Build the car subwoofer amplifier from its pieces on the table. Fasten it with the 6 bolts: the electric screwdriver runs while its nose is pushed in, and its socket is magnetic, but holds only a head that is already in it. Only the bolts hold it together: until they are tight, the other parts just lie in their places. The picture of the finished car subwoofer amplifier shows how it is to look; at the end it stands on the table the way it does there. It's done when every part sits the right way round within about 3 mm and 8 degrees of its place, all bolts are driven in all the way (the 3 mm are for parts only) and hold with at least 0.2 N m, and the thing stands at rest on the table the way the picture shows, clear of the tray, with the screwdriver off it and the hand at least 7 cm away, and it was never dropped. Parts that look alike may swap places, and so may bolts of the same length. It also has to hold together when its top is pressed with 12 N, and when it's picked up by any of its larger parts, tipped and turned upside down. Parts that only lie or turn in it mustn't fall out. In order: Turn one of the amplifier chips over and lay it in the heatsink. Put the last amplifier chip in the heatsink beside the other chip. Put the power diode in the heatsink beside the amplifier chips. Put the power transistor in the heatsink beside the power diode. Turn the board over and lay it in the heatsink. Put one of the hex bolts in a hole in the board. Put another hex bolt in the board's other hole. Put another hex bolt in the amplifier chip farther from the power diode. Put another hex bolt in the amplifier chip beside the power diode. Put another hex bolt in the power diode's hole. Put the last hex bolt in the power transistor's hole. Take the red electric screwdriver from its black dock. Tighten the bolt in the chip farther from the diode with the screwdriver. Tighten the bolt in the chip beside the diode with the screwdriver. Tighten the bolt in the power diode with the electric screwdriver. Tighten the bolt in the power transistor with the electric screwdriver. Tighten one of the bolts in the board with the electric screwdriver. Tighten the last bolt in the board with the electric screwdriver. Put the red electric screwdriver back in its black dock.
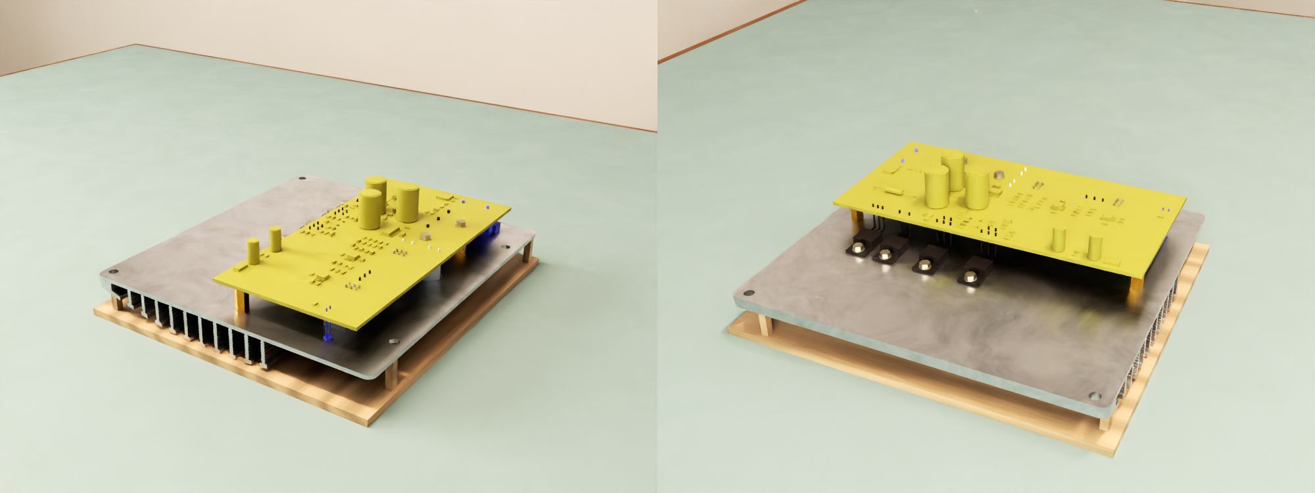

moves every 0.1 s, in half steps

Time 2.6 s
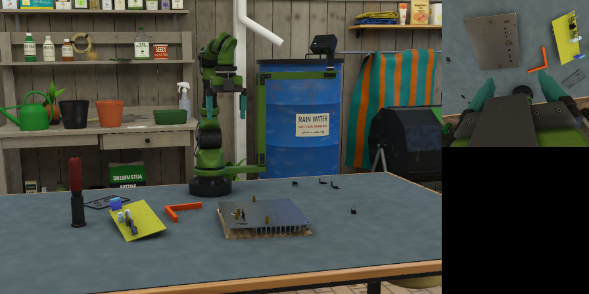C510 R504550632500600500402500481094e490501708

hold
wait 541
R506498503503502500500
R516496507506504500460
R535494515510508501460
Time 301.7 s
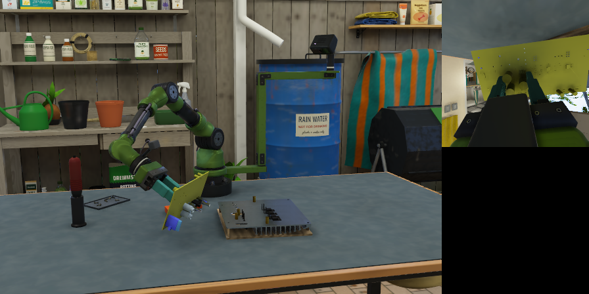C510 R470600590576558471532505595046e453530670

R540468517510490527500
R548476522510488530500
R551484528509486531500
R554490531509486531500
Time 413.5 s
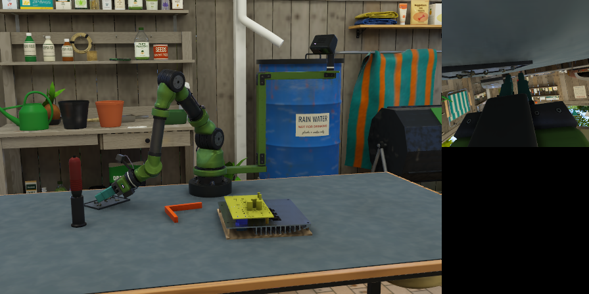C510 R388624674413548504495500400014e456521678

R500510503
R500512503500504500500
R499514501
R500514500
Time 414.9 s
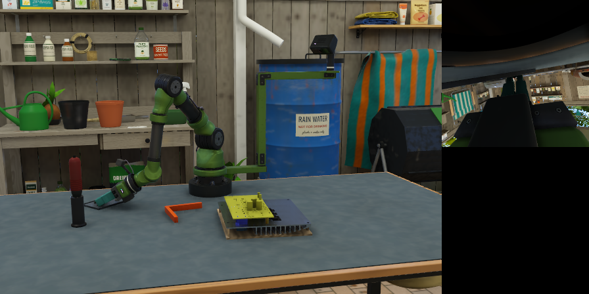C510 R388628675412548507492500400008e454525675

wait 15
R500496500
R501488499500498497500
R506474497
R511462494500500494500
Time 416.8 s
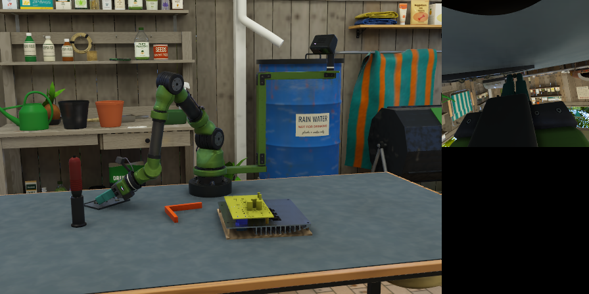C510 R389625675413549506493500400008e456522677

R523450486500498489500
R538442479500498486500
R555442470500498483500
R569450461498496479500
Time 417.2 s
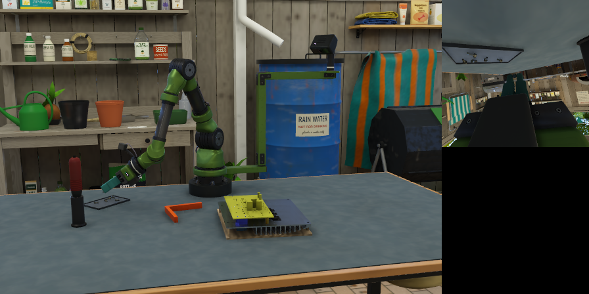C510 R397614670418557505494500400008e468510689

R578460459498496479500
R582468460498496479500
R587476460501496479500
R592480459501496479500
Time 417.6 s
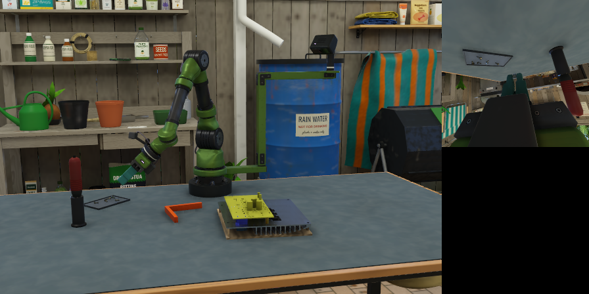C510 R415606661428570501498500400008e478503701

R593484460500498480500
R593488460500498480500
R595492456500498480500
R597496453501498479500
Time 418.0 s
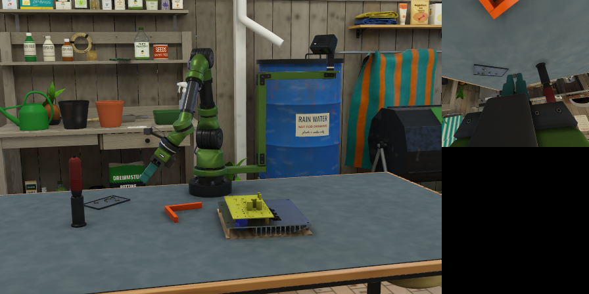C510 R435603652439579500500500400008e483502705

R597500453501496479500
R596502457501496482500
R595502459501498482500
R595502459500498480500
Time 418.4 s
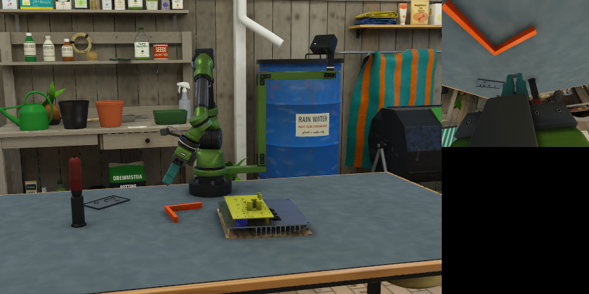C510 R456603643451587499502500400008e485502703

R596504454500496480500
R596506454501496479500
R597506456501498479500e497512463
R597506459501498479500
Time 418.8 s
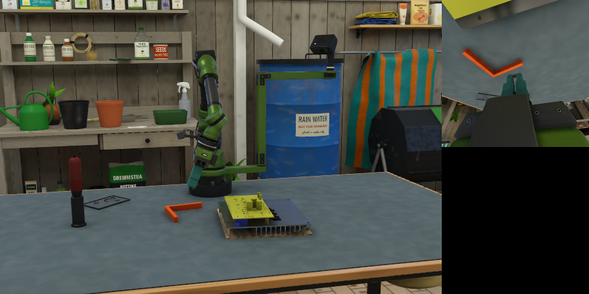C510 R477604633465594498505500400008e485504696

R595510461501496479500
R595514461500496477500
R590518463501496476500
R583520464501496476500
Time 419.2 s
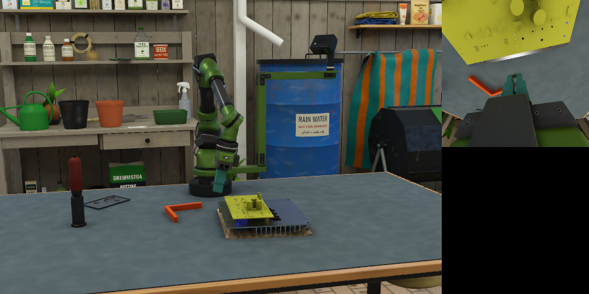C510 R498606624481598499508500400008e486508687

R566524473501496479500
R549526481501496482500
R528526489501498487500
R513524493499500493500
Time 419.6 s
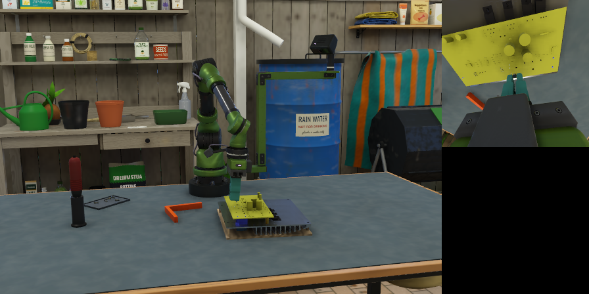C510 R509612620494600500510501401008e486512679

R504518496499500496500
R501512499
hold
hold
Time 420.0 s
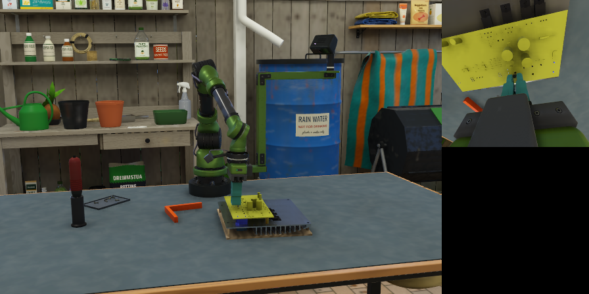C510 R510615619496600499510500401008e485513678

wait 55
R501502499
R501504499501500501500
R501506499
R500506500
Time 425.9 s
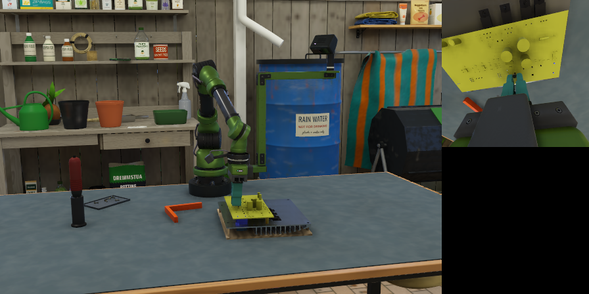C510 R510615619495600500510501401008e486514677

R500506500499500501500
R500506500
hold
R500504500
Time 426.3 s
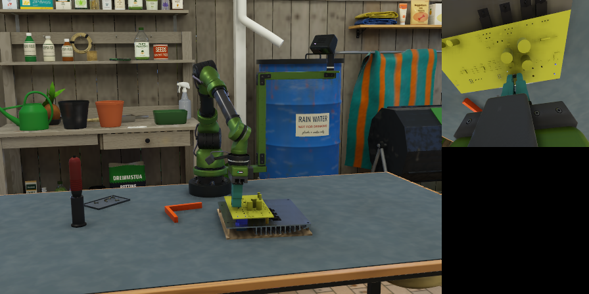C510 R510616619495600500510500401008e486514677

hold
hold
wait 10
R500502500500500497500
R500502500501500493500
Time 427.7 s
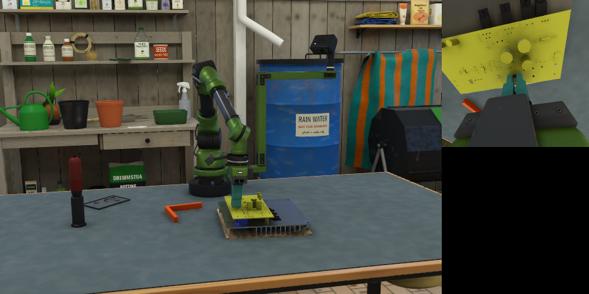C510 R510616619496600500510500401008e486514677

R499502501501500487500
R497502500501500482500
R497502500503500480500
R497502500503500480500
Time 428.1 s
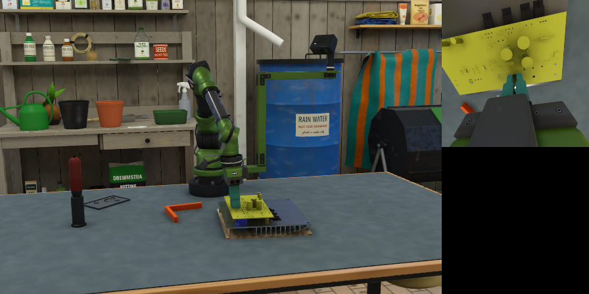C510 R510617619510599501510500401008e481514677

R499500499501500479500
R499500499503500477500
R500502500501500482500
R500502500501500487500
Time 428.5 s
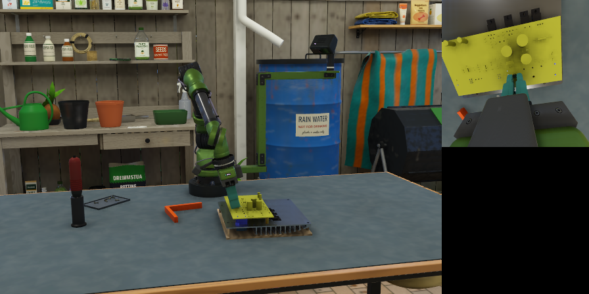C510 R510617619525597503511500401008e474516677

R500502500501500493500
R500502500500500497514
R500502500500500500505
hold
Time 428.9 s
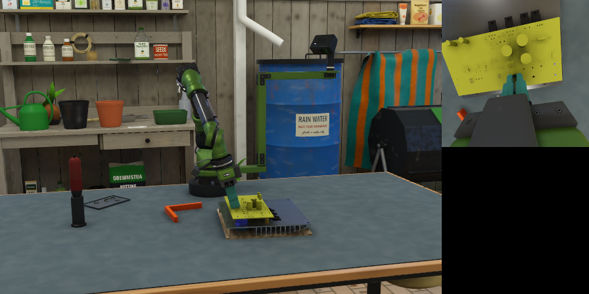C510 R510617619527596503511500401014e472516676

hold
R500504503500500500500
hold
R501502499
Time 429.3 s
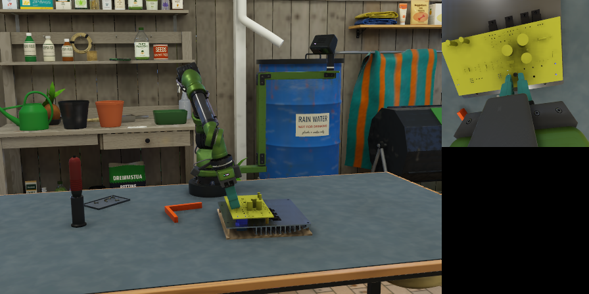C510 R510617619527596504511501401014e472516676

hold
hold
hold
hold
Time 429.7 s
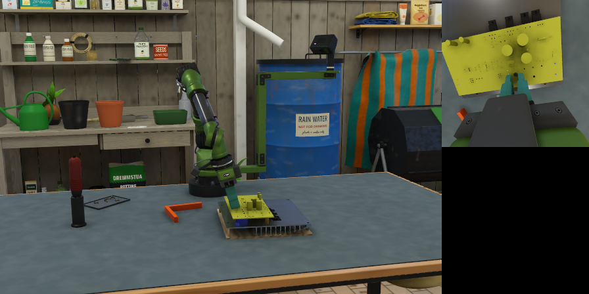C510 R510617619527596504511501401014e472516676

hold
hold
hold
hold
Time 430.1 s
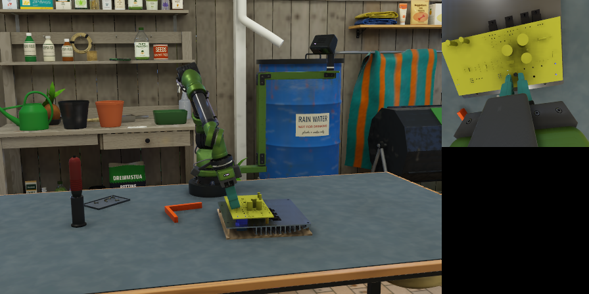C510 R510617619527596504511501401014e472516676

hold
hold
hold
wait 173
R500498500
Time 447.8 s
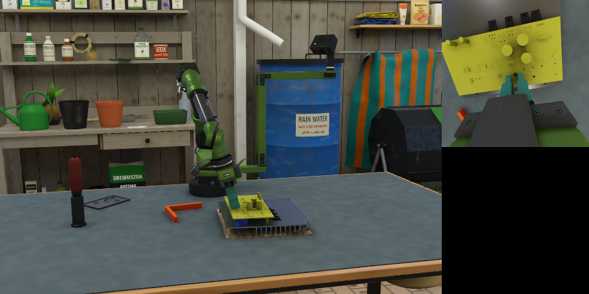C510 R510617619527596504511501401014e472516676

R500492500
R497484500499506501500
R493476499499510504500
R486474500500518506500
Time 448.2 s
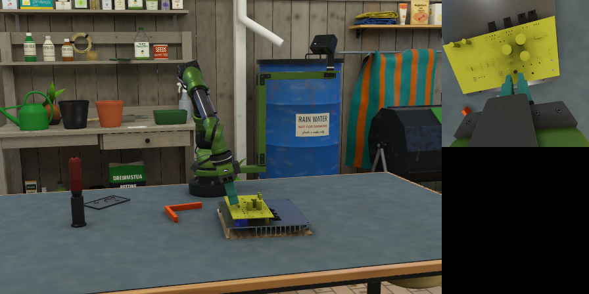C510 R509613619525597501505500400013e473514679

R479474502500524508512
R469482503500528511500
R459488504501532513500
R451492507503534514500
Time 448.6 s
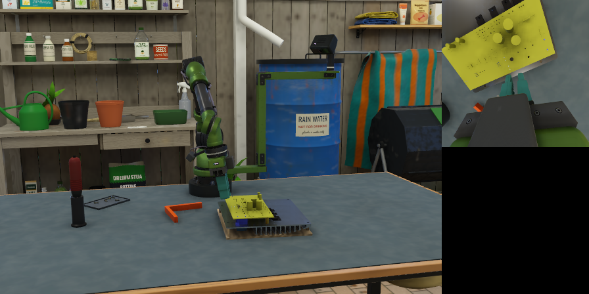C510 R501609620517599497482500402017e476510684

R445492507504536513500
R438492509504536513500
R435494512504534513500
R434496513506534511500
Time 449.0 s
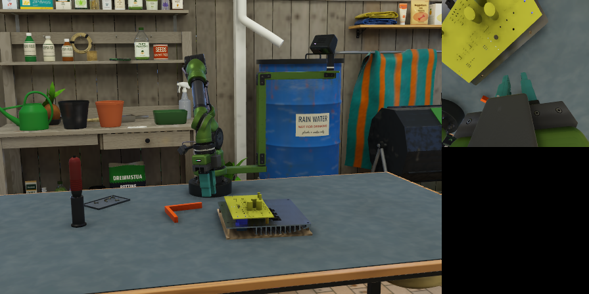C510 R488608622507600497457500410025e477508688

R431496516507536513500
R427496520507536513500
R425498524509534511500
R427498526509534511500
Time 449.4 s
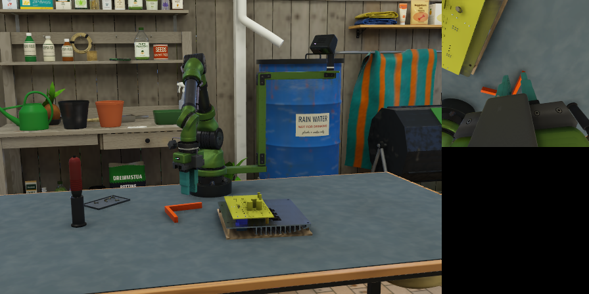C510 R472607627498600502434501424025e477507691

R431498527509534511500
R435498531509534508500
R437500533510534507500
R435500537511536508500
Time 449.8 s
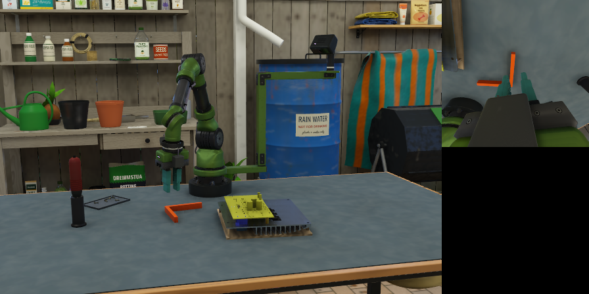C510 R457607634493599510417500444025e475507691

R432500540513536507500
R432500543511534506500
R434498544511534506500
R437498544514534506500
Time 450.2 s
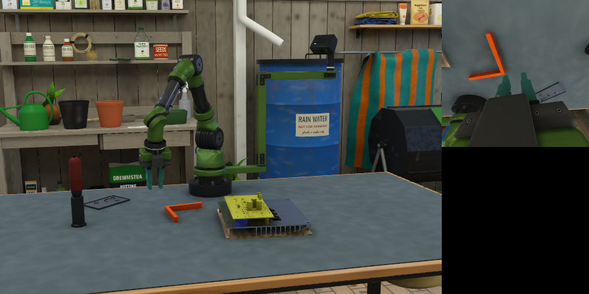C510 R443606643493598521405500468025e472508691

R438500546513534504500
R441502548513536504500
R442502550514536503500
R445504550514534500500e469512494
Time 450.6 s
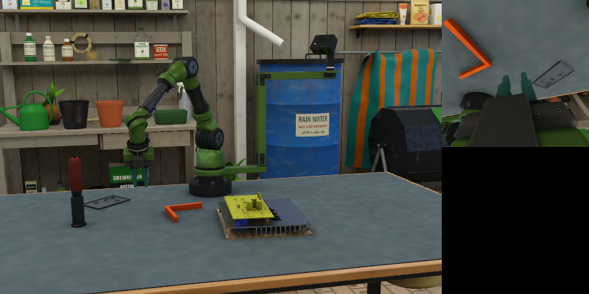C510 R430607654498595532400500495025e468510690

R448506553514534500500
R451508555514534500500
R452508557513534499500
R455508554513536499500
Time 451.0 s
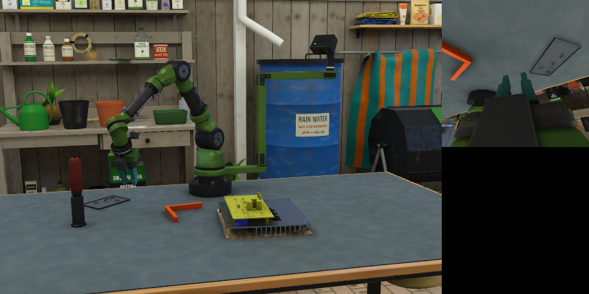C510 R419608666509591540402501521025e461513688

R461508551513536499500
R465512550513534496500
R466516551511534494500e470526482
R468518552511534494500e474530475
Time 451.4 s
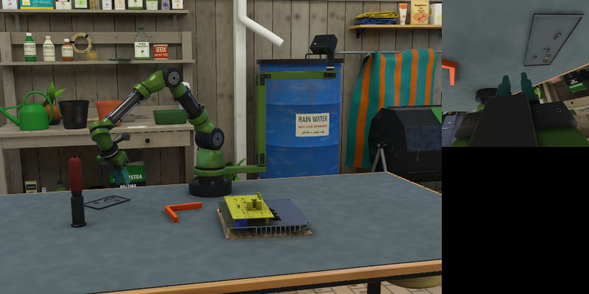C510 R411611677524587544411501546025e453518686

R471520550511534494500
R473520547511534494500e465538479
R476522544510534493500e467544473
R482528535510532493500e466548472
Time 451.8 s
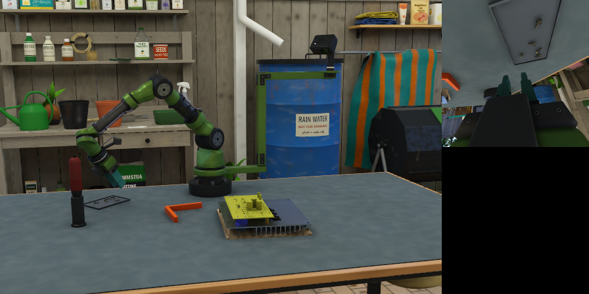C510 R406615686538582543424500565025e446526681

R486534528510532493500e465552476
R490532518507526493500e470548479
R494528511506520494500e479542482
R496520504503512497500e487530485
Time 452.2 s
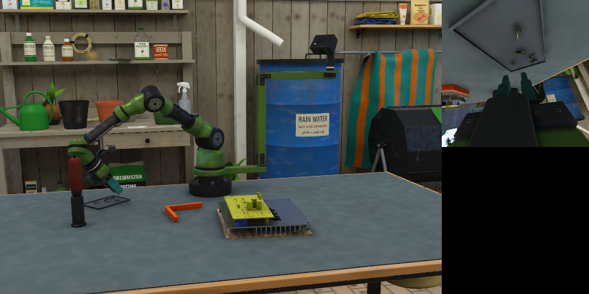C510 R404623691551577539440500580025e440536676

R496514501501506499500
R499508501500502500500
Re503504494
R500500500
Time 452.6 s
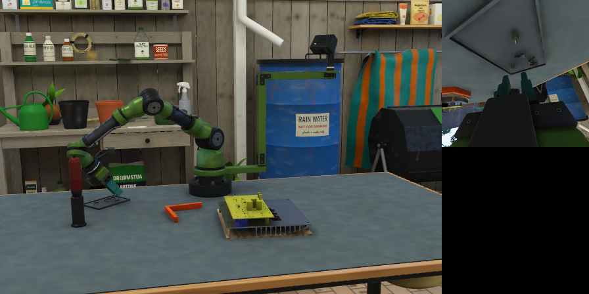C510 R403624691552577538441500581025e439539675

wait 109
R500500500500500500489
hold
R501504499
R500508497500502500500
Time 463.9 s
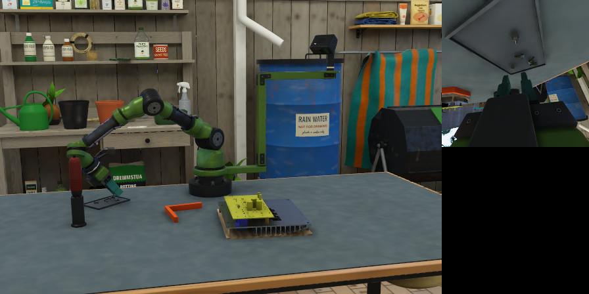C510 R403624691552577538441500581025e439539674

R500510497500504500500
R499510499
R497512497
R497514497
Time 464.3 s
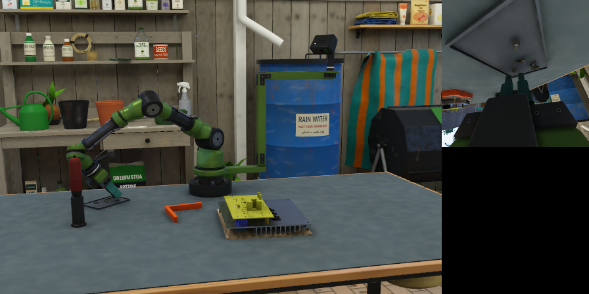C510 R403627690553577537443500582014e438541674

R499516499
R500512500
R500508500
hold
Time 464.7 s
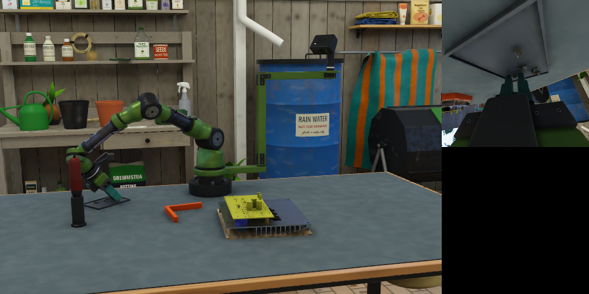C510 R403629690552577537443500582014e437542673

hold
R501502499500500500486
hold
hold
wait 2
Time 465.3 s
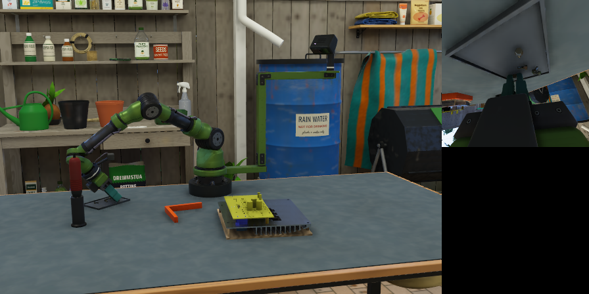C510 R403629690553577537443500582008e437542673

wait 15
R500500500
R501494501
R501482499499500501500
R503466494497496503500
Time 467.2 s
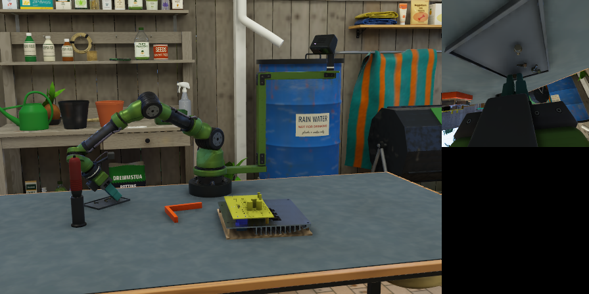C510 R403627690552577537443500582008e438541674

R507454484496492504500
R514444474494488509500
R521442459490484513500
R529446442487480513500
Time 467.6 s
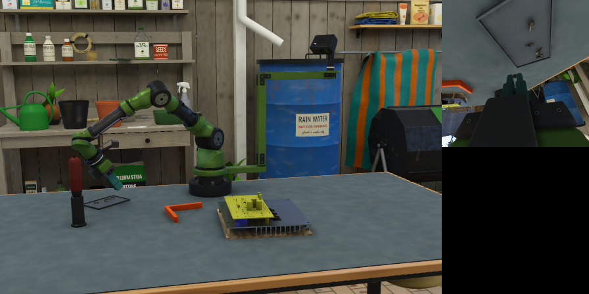C510 R406616684543582537436500576008e447530675

R538452431487478513500
R545460426486478514500
R551468423485480513500
R556478421486480511500
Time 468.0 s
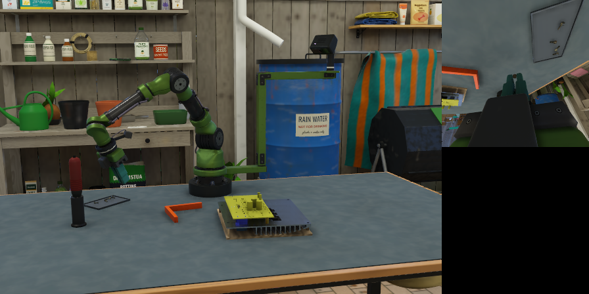C510 R415607668529590533424500565008e462519677

R560484422486480511500
R566488425484480510500
R570488426484482510500
R572488425486482509500
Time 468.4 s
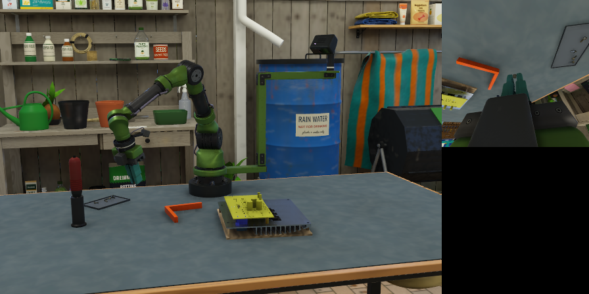C510 R430604652516595527415500553008e474513680

R573492426484482507500
R577498433484482507500
R582502437483482506500e542490511
R583504439483482506500
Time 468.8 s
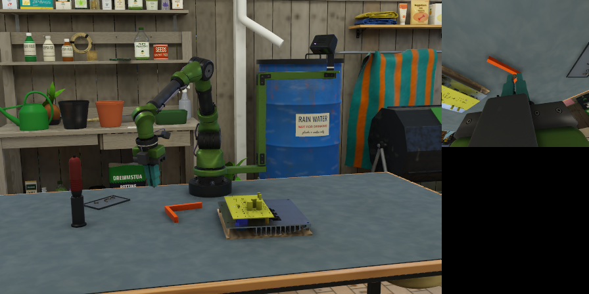C510 R447603637508598517408500540008e483511682

R585504443483482506500
R583506447483482506500
R586508453484482504500
R589506456484482504500
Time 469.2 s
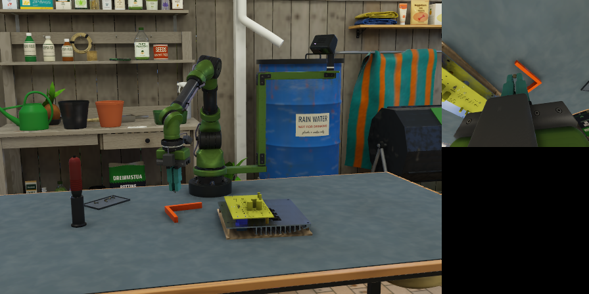C510 R465605625502600506404500527008e490509684

R592506459483482503500
R595508464482480502500
R596508468480480503500
R596508471480480503500
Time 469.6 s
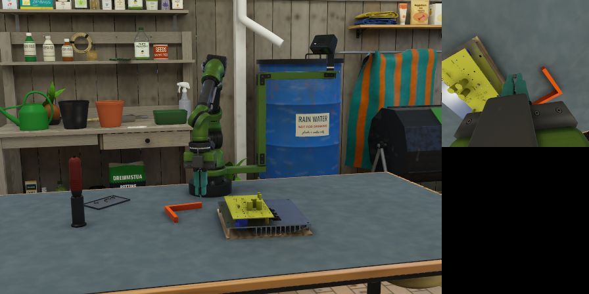C510 R486606617499600492401500513008e496509687

R593510474480478500500
R589516476479478499500
R575520481480480500500
R554524488483482500500
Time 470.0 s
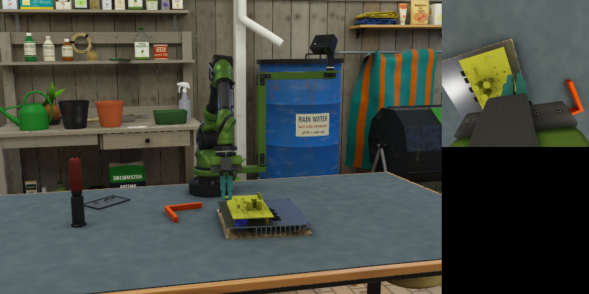C510 R505610612501597477400500497008e501509688

R535524493487486499500
R517522497493492499500
R507516499
R501510499
